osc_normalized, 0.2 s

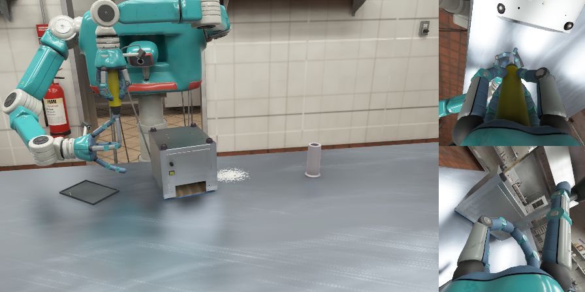R 449 -69 894, 1 100 1, 98 -1 21, 0, tips 0 -5 112, 84 0 118, 0 5 111, -75 0 122. L 449 -69 1042, -1 0 -100, 38 93 0, 25, tips 0 18 122, 19 0 123, 0 -20 122, -19 0 123. Base. Camera 1456 86 1229, -93 13 -33, 14 99 -2

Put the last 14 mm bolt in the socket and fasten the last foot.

[0.000, 0.000, 0.000, 0.000, 0.000, 0.000, 1.00, 0.000, -0.050, 0.038, 0.000, 0.000, 0.000, 0.000, 0.069, 0.044, 0.000, 0.000, 0.000, 0.000, 0.000, 0.000, 0.000, 0.000, 0.000, 0.84, 0.000, 0.000, 0.000, 0.000, 0.000, 0.000, 0.000, 0.000, 0.000, 0.000, 0.000, 0.000, 0.000, 0.000, 0.000]
